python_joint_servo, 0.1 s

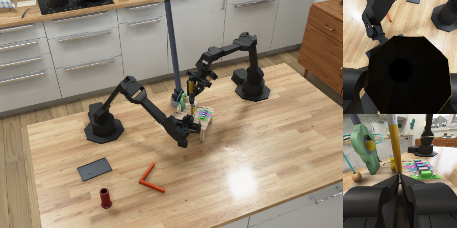R joints 39 36 91 75 90 54, 270 -45 114, -73 65 -21, 67 74 -2, 2. L joints 67 20 61 3 70 -7, 264 -46 254, 14 -46 -88, -96 -27 -1, 28. Camera 1589 -671 1310, -73 28 -63, 37 93 -1
right.servo_j([0.685, 0.621, 1.591, 1.303, 1.568, 0.937])
right.gripper.move(0.002)
left.servo_j([1.175, 0.355, 1.068, 0.057, 1.219, -0.128])
left.gripper.move(0.028)

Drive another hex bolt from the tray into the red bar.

right.gripper.move(0.000)
left.servo_j([1.174, 0.355, 1.069, 0.059, 1.218, -0.131])
left.gripper.move(0.023)
